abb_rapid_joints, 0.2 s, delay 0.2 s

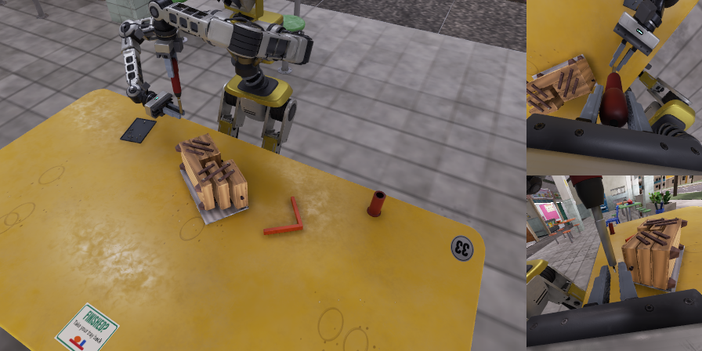R joints 33 74 -68 113 -15 49 -116, 315 -136 162, 0 99 -11, 100 0 0, 14. L joints 116 -8 -84 83 -65 94 23, 314 -127 349, 1 -1 -100, -94 -34 -1, 34. Torso joints 398. Base. Camera 1148 668 1008, -60 -32 -73, -47 88 0
T_ROB_R: MoveAbsJ [33.2,74.1,-68.2,113.3,-14.9,48.8,-116.2], vmax, fine, tool0;
T_ROB_R: g_MoveTo 14.2;
T_ROB_L: MoveAbsJ [116.4,-7.6,-83.9,83.4,-64.7,94.1,23.3], vmax, fine, tool0;
T_ROB_L: g_MoveTo 34.4;
Set_torso [398.3];
Set_base [0.0,0.0,0.0];

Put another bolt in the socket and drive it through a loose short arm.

T_ROB_R: MoveAbsJ [32.9,75.7,-67.8,112.4,-14.5,50.9,-116.4], vmax, fine, tool0;
T_ROB_L: MoveAbsJ [117.2,-7.7,-83.2,82.3,-64.1,95.1,23.0], vmax, fine, tool0;
T_ROB_L: g_MoveTo 0.3;
Set_base [0.1,0.0,0.0];
